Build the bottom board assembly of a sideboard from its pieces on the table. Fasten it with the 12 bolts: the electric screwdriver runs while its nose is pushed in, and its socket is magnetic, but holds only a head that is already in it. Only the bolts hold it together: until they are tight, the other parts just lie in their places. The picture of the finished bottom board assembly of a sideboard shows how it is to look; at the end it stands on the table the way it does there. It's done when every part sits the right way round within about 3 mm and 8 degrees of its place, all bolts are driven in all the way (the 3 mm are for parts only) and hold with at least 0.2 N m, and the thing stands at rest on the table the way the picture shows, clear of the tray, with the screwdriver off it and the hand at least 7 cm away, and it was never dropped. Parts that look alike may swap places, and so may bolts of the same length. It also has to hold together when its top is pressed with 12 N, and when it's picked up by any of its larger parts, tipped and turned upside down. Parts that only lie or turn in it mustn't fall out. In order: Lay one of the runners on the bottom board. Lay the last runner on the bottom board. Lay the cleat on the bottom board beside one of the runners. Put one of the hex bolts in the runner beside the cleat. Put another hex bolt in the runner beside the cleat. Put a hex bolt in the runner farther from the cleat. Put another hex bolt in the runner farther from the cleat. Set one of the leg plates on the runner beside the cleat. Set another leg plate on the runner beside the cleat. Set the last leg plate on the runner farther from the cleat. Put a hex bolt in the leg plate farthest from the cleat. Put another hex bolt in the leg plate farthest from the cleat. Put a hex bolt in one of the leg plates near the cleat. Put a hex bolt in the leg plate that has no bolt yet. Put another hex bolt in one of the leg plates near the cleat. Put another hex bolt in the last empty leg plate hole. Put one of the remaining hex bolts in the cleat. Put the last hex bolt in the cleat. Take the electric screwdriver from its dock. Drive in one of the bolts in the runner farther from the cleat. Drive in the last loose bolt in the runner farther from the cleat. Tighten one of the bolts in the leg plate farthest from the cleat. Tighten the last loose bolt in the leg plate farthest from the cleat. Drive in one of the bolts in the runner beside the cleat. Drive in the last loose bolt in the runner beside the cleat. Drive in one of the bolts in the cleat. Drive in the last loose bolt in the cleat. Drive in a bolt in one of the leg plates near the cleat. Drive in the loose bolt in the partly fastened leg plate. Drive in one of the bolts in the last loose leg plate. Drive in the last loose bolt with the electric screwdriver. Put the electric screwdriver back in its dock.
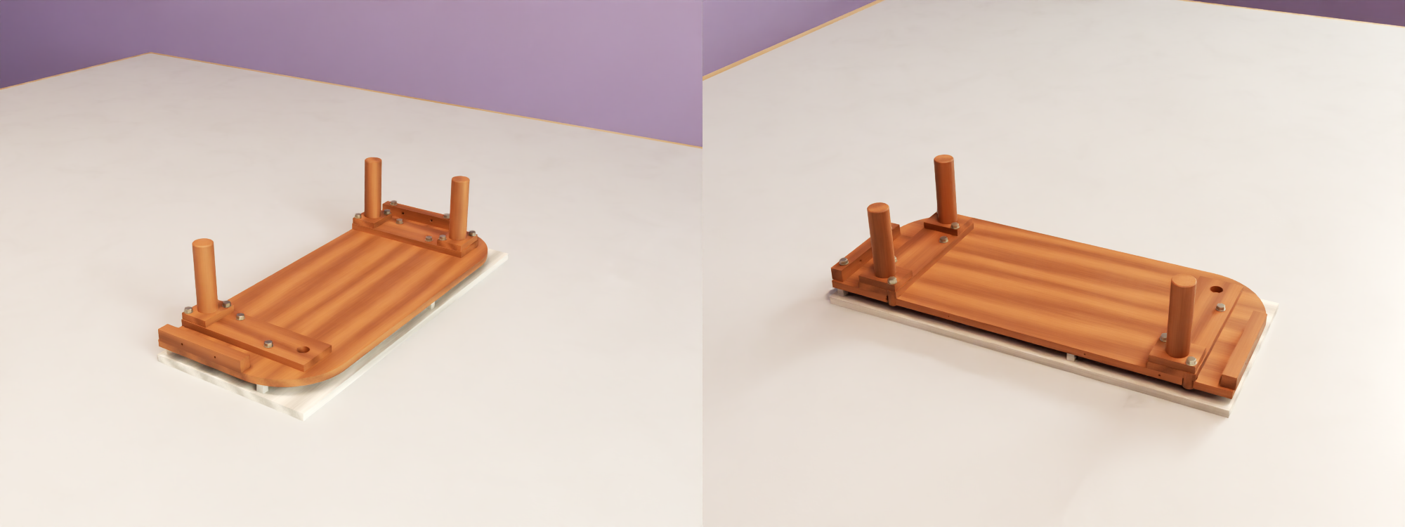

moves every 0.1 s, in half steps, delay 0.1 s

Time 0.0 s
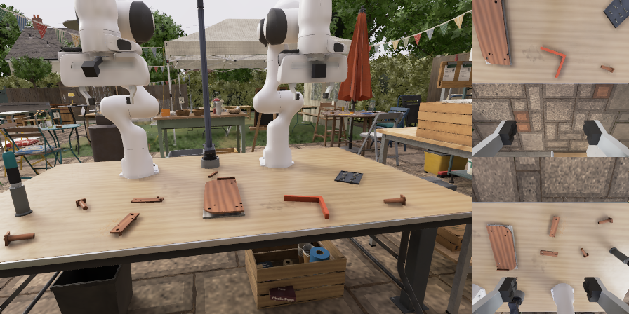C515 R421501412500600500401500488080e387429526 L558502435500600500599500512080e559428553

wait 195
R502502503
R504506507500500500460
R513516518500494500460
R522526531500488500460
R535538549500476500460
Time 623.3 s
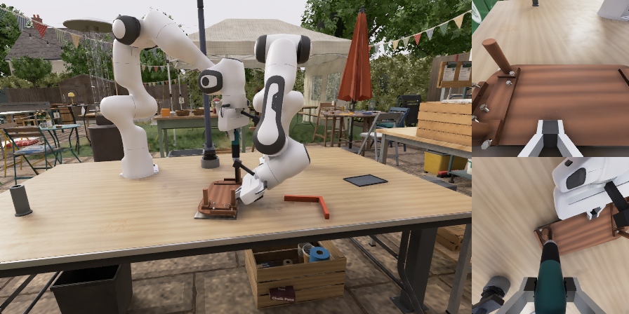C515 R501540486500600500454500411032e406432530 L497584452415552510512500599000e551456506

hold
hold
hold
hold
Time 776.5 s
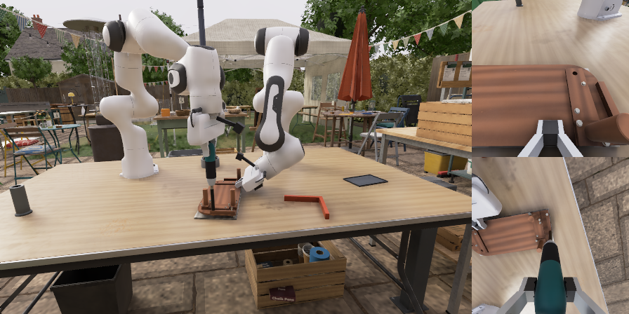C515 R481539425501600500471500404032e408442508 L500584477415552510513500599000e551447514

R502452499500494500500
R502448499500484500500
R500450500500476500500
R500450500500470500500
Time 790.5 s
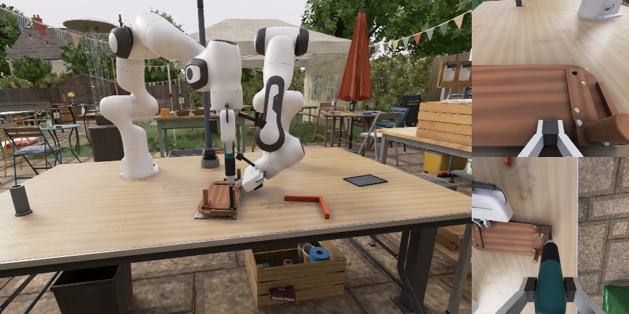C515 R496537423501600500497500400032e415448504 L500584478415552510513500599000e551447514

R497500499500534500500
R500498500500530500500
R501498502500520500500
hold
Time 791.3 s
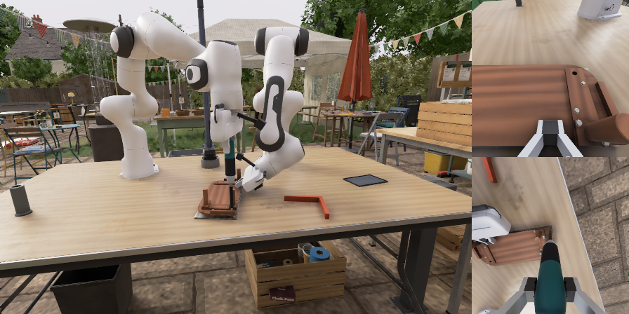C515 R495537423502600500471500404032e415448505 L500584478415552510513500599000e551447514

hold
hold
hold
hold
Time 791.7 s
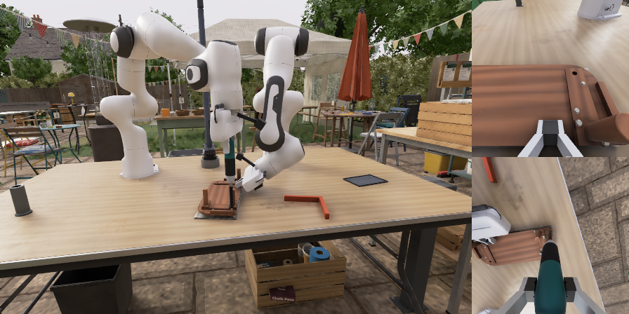C515 R495537423501600500472500404032e415448505 L500584478415552510513500599000e551447514

hold
hold
hold
hold
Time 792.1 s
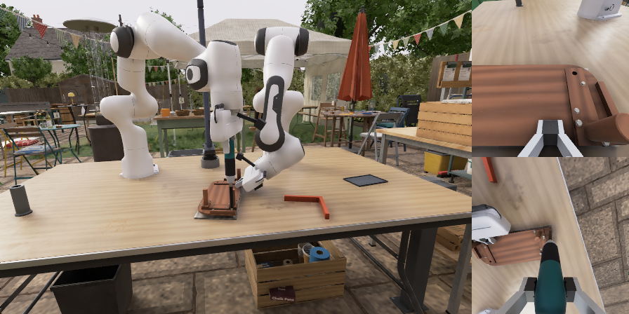C515 R495537423501600500472500404032e415448505 L500584478415552510513500599000e551447514

hold
hold
hold
R500500500
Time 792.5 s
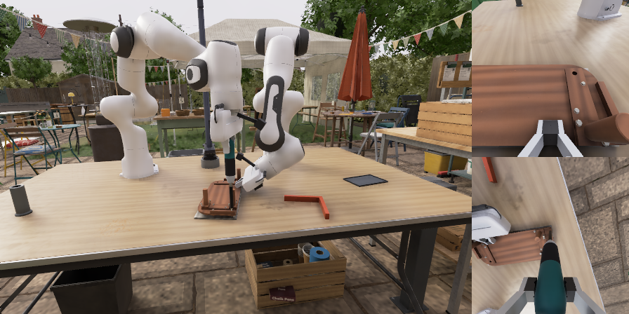C515 R495537423501600500472500404032e415448505 L500584478415552510513500599000e551447514

R500498500
R500496500
R500492500
R500482500
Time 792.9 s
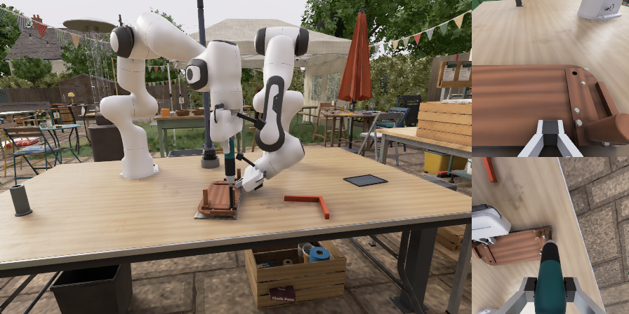C515 R495537423501600500472500404032e415447505 L500584478415552510513500599000e551447514

R501472502500496500500
R500460500500486500500
R500454500500478500500
R499450498500470500500
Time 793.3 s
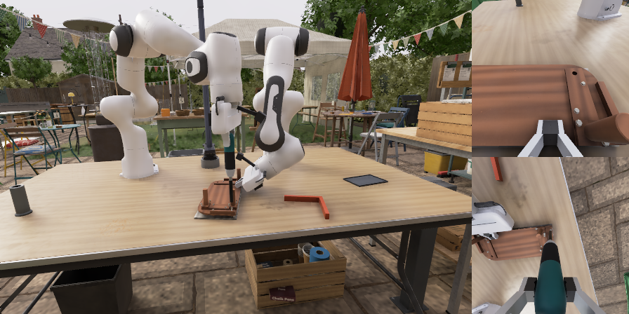C515 R495531424501600500478500402032e414446506 L500584478415552510513500599000e551447514

R502454499500466500500
R502464499500470500500
R502476499500476500500
R500494500500484500500
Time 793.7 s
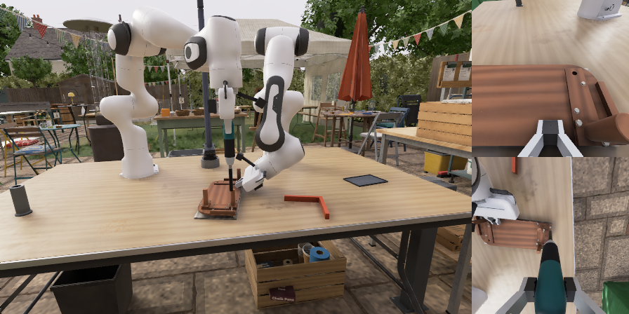C515 R495522423501600500500500400032e413445507 L500584478415552510513500599000e551447514

R503502501
hold
R502500499500500500500
hold
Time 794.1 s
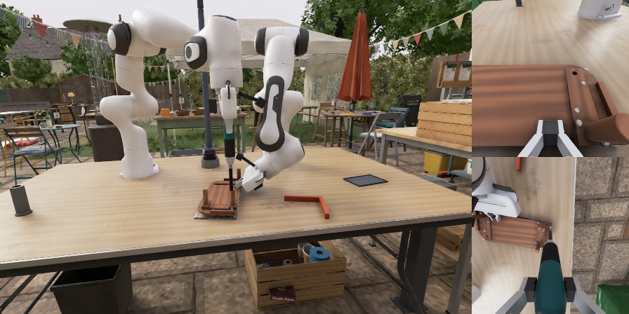C515 R496523423501600500505500400032e412445507 L500584478415552510513500599000e551447514

R500498500
hold
hold
hold
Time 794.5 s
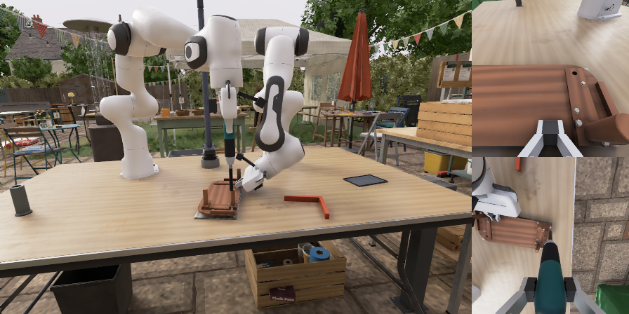C515 R496523423501600500505500400032e412445506 L500584478415552510513500599000e551447514

hold
hold
hold
hold
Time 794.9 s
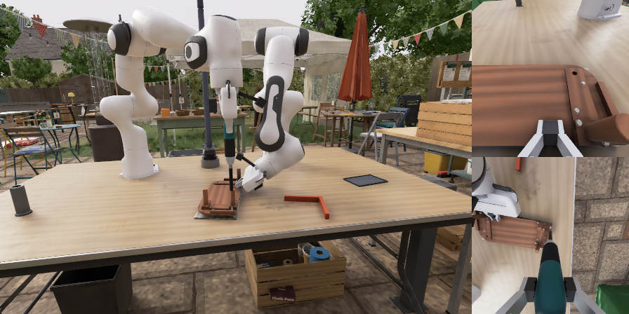C515 R496523423501600500505500400032e412445507 L500584478415552510513500599000e551447514

hold
hold
hold
hold
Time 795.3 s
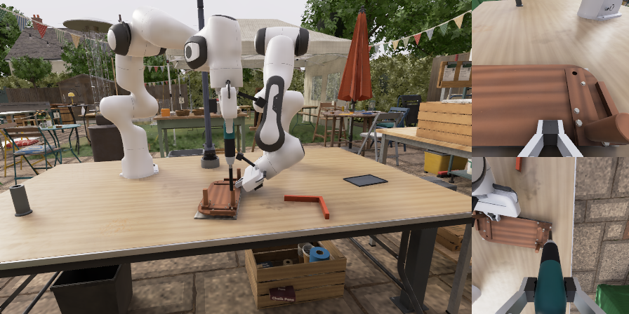C515 R496523423501600500505500400032e412445507 L500584478415552510513500599000e551447514

hold
R500500500
R500504500500506500500
R500508500500510500500
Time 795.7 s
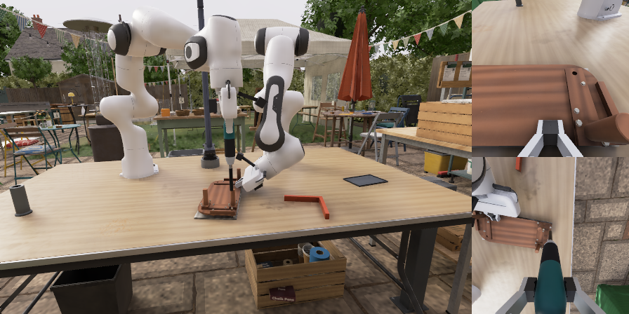C515 R496523423501600500505500400032e412445507 L500584478415552510513500599000e551447514

R500510500500512500500
R500510500500510500500
R500512500500510500500
R498512501500512500500
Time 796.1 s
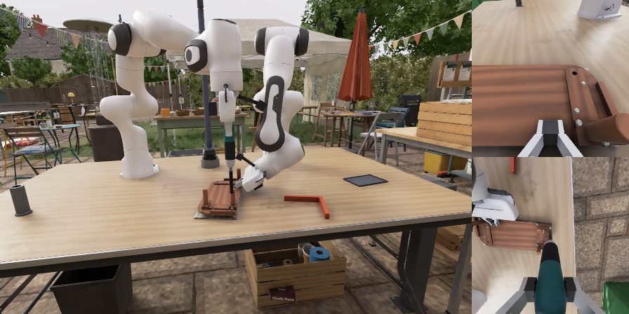C515 R496525423501600500497500400032e413445506 L500584478415552510513500599000e551447514

R500512500500512500500
R500510500500512500500
R499510498500512500500
R499510498500512500500
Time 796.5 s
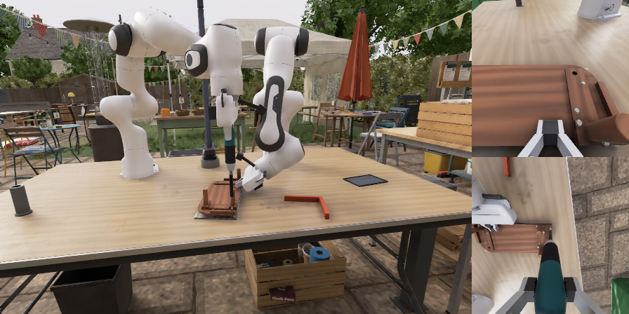C515 R496528423501600500488500401032e413446506 L500584478415552510513500599000e551447514

R500510500500512500500
R500510500500512500500
R500510500500510500500
R500512500500510500500
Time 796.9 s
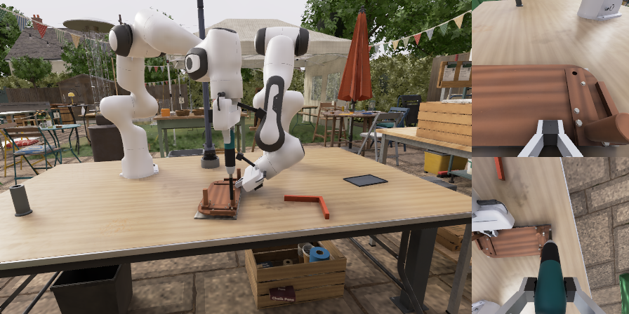C515 R495530423501600499479500402032e414446506 L500584478415552510513500599000e551447514

R501512502500508500500
R500512500500508500500
R500510500500508500500
R500510500
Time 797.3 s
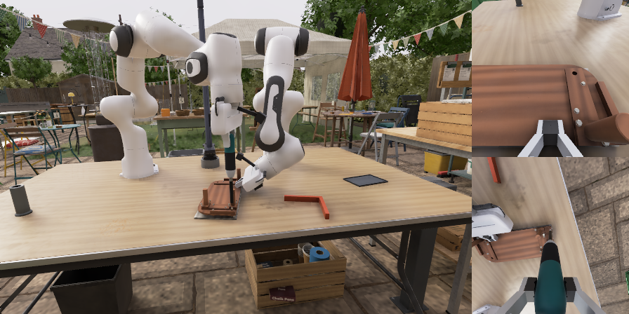C515 R496533423501600500473500404032e415447505 L500584478415552510513500599000e551447514

R500510500500502500500
R499510498
R500508500
R500506500
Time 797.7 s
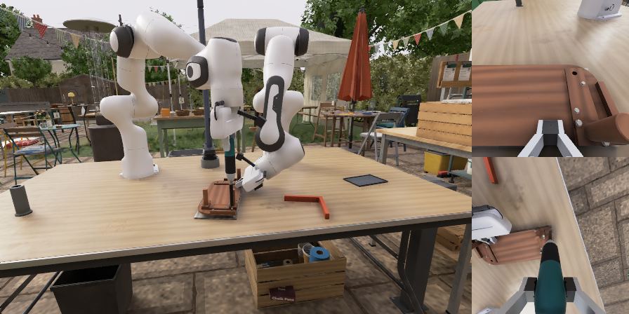C515 R496535423501600500471500404032e415447505 L500584478415552510513500599000e551447514

R500504500
R497502499
R497500499
R499500498
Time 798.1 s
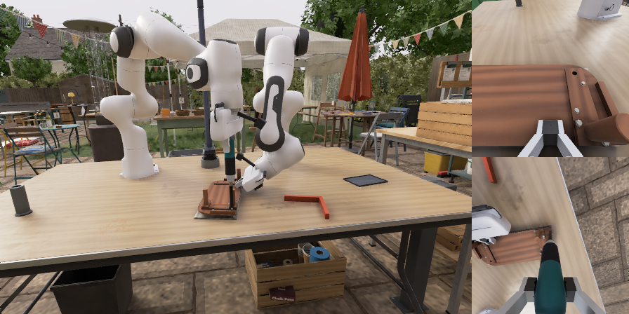C515 R495536423501600500471500404032e415447505 L500584478415552510513500599000e551447514

R501500497
R502500499
R503500501
R504500503
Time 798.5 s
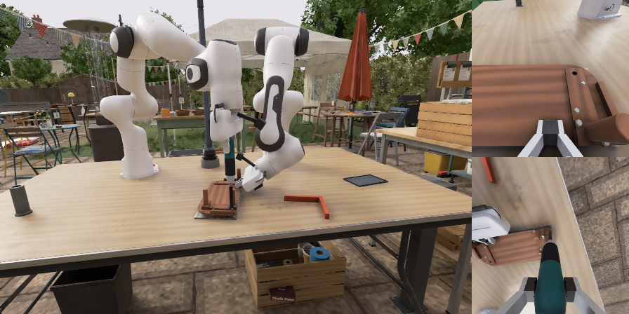C515 R495537423501600500471500404032e415448504 L500584478415552510513500599000e551447514

R502500503
R499500503
R497498502
R497498499
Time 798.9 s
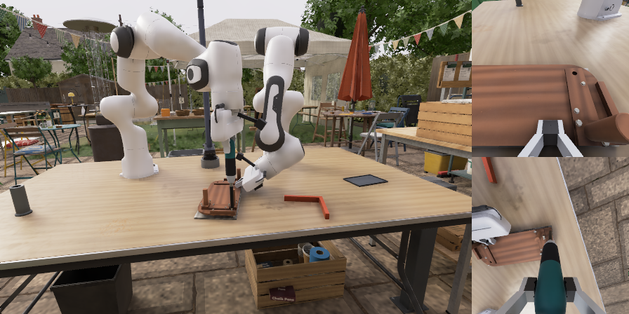C515 R496537424501600499471500404032e415448505 L500584478415552510513500599000e551447514

hold
hold
R500500500
hold
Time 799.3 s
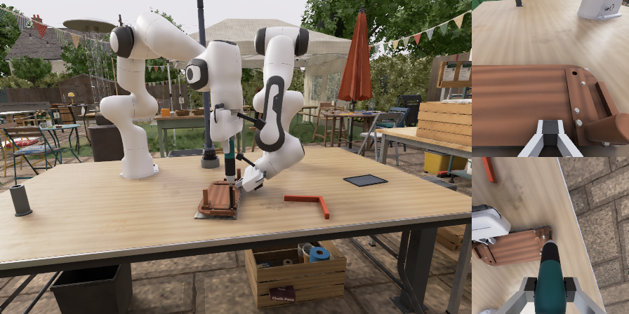C515 R495537423501600500471500404032e415447505 L500584478415552510513500599000e551447514

R500502500
hold
hold
R500500500
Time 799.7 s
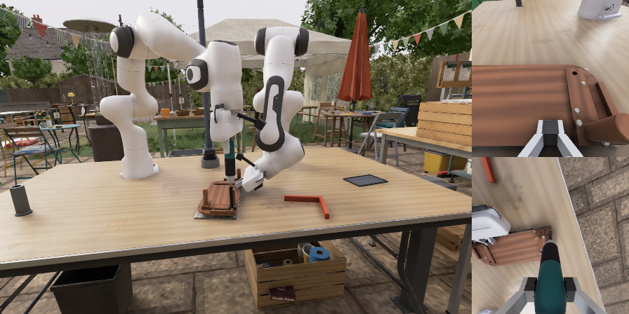C515 R495537423501600499471500404032e415448505 L500584478415552510513500599000e551447514

Re507500505
hold
hold
hold
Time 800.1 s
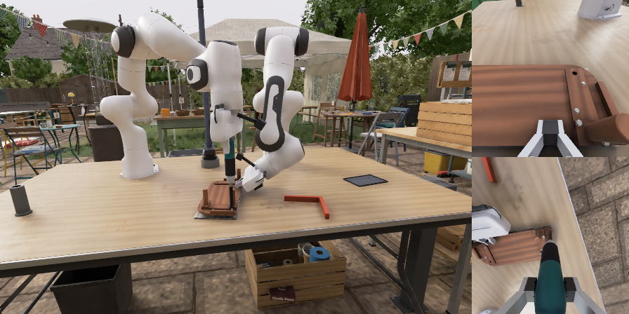C515 R495537423501600500471500404032e416447505 L500584478415552510513500599000e551447514

hold
hold
hold
hold
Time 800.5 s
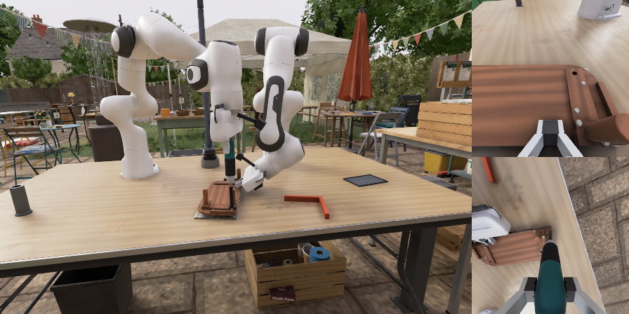C515 R495537423501600500471500404032e416447505 L500584478415552510513500599000e551447514

hold
hold
hold
R499498498
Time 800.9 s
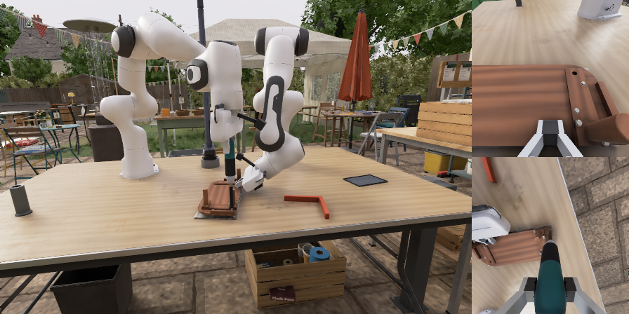C515 R495537423501600500471500404032e416447505 L500584478415552510513500599000e551447514

hold
hold
R502500499
hold
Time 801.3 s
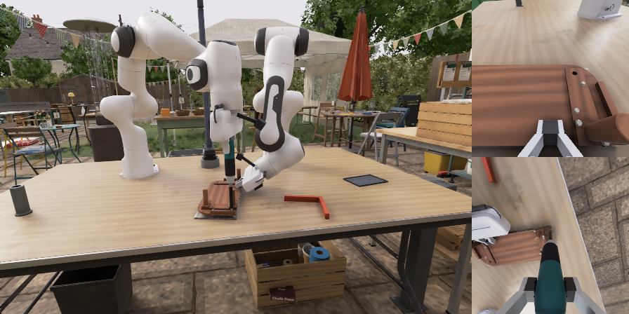C515 R495537423501600500471500404032e416448505 L500584478415552510513500599000e551447514

hold
hold
hold
hold
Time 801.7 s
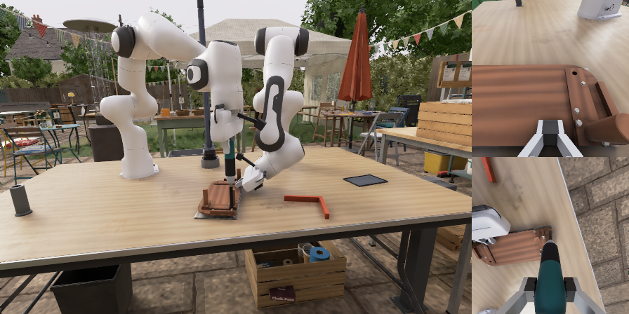C515 R495537423501600500471500404032e416448505 L500584478415552510513500599000e551447514

hold
hold
hold
hold
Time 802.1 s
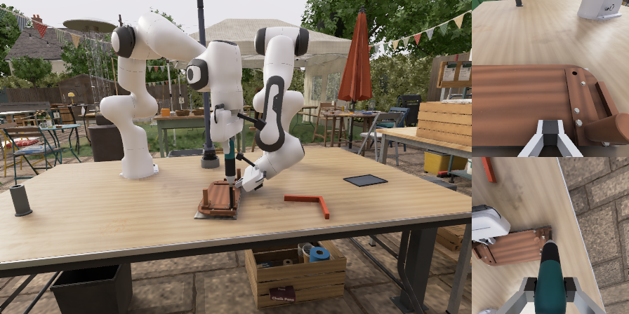C515 R495537423501600500471500404032e416448505 L500584478415552510513500599000e551447514

hold
hold
hold
hold
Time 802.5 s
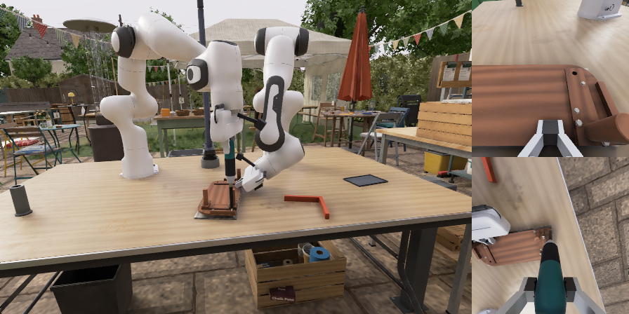C515 R495537423501600500471500404032e416448505 L500584478415552510513500599000e551447514

hold
hold
R501500502
R498500501
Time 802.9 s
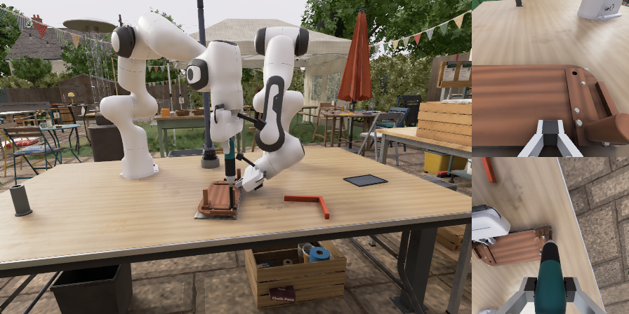C515 R495537423501600500471500404032e416448505 L500584478415552510513500599000e551447514

hold
R500502500
hold
hold
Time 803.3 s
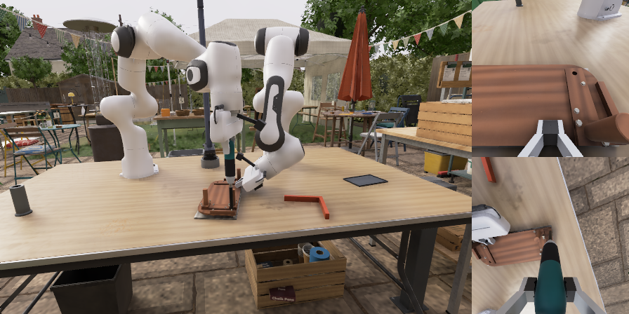C515 R495538423501600500471500404032e416448505 L500584478415552510513500599000e551447514

hold
hold
hold
hold
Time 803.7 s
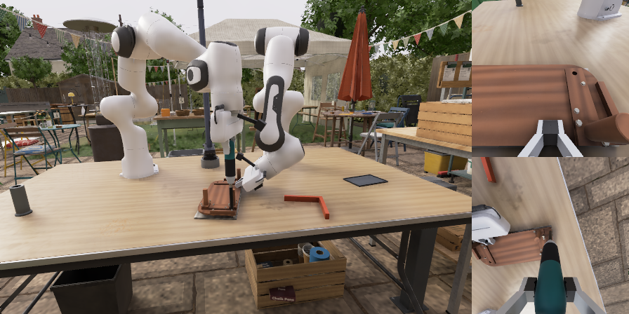C515 R495538423501600500471500404032e416448505 L500584478415552510513500599000e551447514

hold
hold
hold
hold
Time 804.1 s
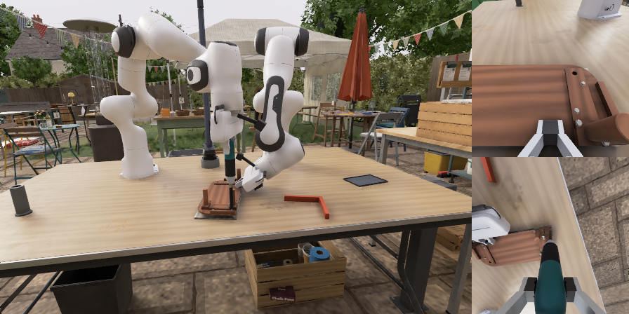C515 R495538423501600500471500404032e416448505 L500584478415552510513500599000e551447514

hold
hold
R500500500
R500502500
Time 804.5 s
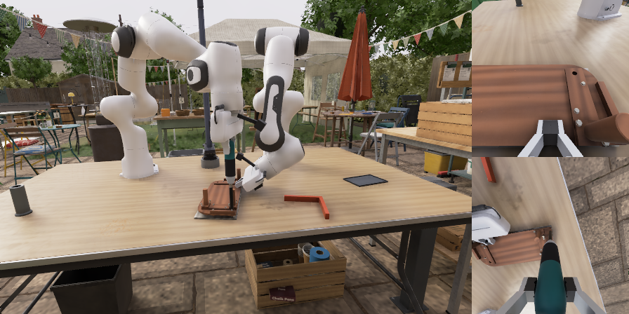C515 R495538423501600500471500404032e416448505 L500584478415552510513500599000e551447514

R500504500
R500506500
R500508500
hold
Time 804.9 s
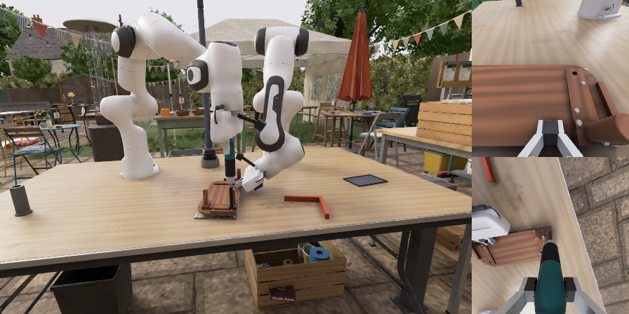C515 R495538423501600500471500404032e416448505 L500584478415552510513500599000e551447514

R500508500
hold
hold
R498508501
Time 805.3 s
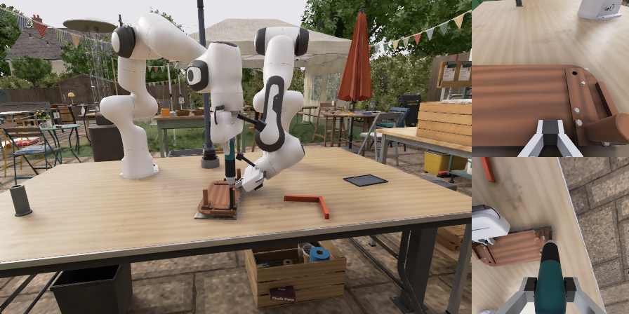C515 R496538423501600500471500404032e416448505 L500584478415552510513500599000e551447514

hold
hold
R500508500
hold
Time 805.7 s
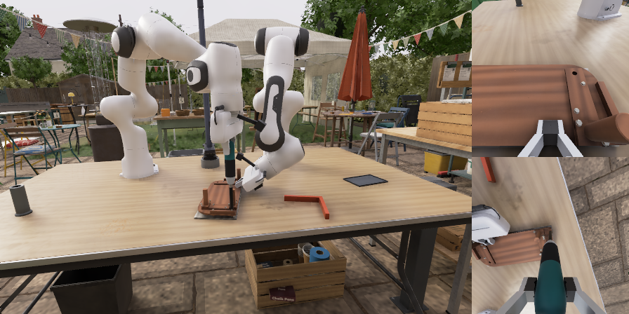C515 R495538423501600500471500404032e416448505 L500584478415552510513500599000e551447514

hold
hold
R500510500
hold
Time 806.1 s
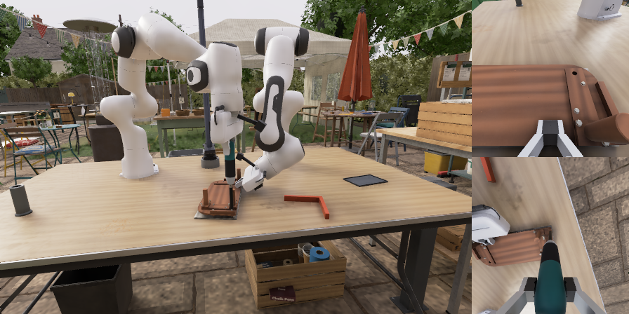C515 R495538423501600500471500404032e416448505 L500584478415552510513500599000e551447514

hold
R498508501
hold
hold
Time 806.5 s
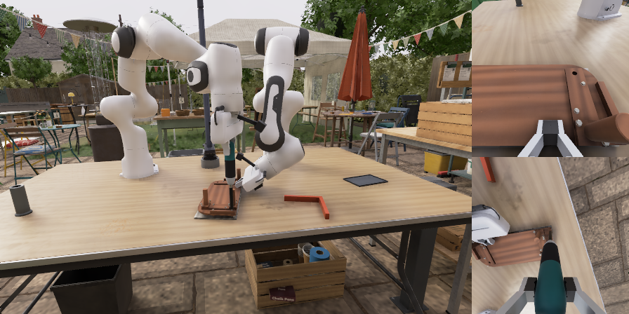C515 R495538423501600500471500404032e416448505 L500584478415552510513501599000e551447514

hold
hold
R500510500
hold
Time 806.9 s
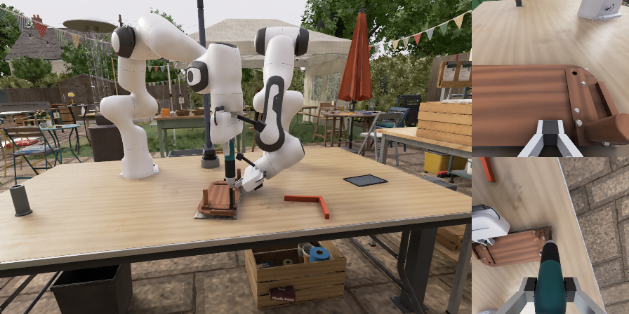C515 R495538423501600500471500404032e416448505 L500584478415552510513501599000e551447514

hold
hold
hold
hold
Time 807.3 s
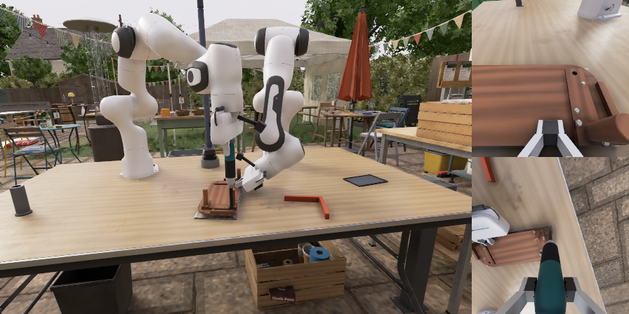C515 R495539423501600500471500404032e416448505 L500584478415552510513501599000e551447514

hold
hold
hold
R500510500
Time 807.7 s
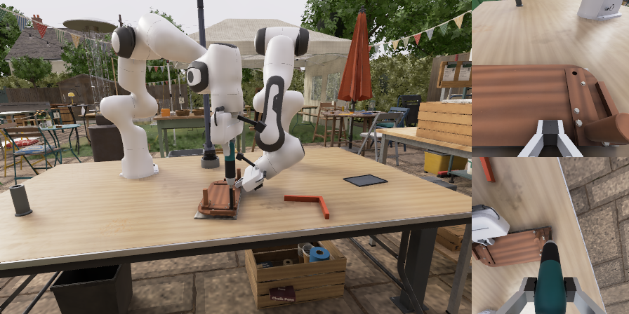C515 R495539423501600500471500404032e416448505 L500584478415552510513501599000e551447514

hold
hold
hold
hold
